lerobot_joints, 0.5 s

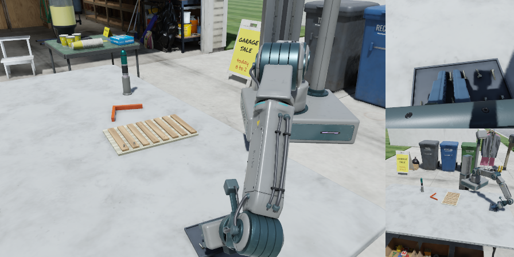R joints 17 73 4 61 -32 91 -25, 528 -239 18, -72 -32 -62, -40 92 0, 11. Torso joints 509. Base. Camera 1093 -254 556, -89 -5 -44, -6 100 0
{"j1.pos": 16.8, "j2.pos": 73.1, "j3.pos": 3.5, "j4.pos": 61.4, "j5.pos": -32.4, "j6.pos": 91.3, "j7.pos": -25.0, "grip.pos": 10, "t1.pos": 509.2, "forward.pos": 0.0, "left.pos": 0.0, "turn_left.pos": 0.0}

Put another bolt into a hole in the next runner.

{"j1.pos": 17.4, "j2.pos": 69.8, "j3.pos": 3.6, "j4.pos": 64.7, "j5.pos": -32.0, "j6.pos": 90.4, "j7.pos": -24.8, "grip.pos": 0, "t1.pos": 509.2, "forward.pos": 0.0, "left.pos": 0.0, "turn_left.pos": 0.0}
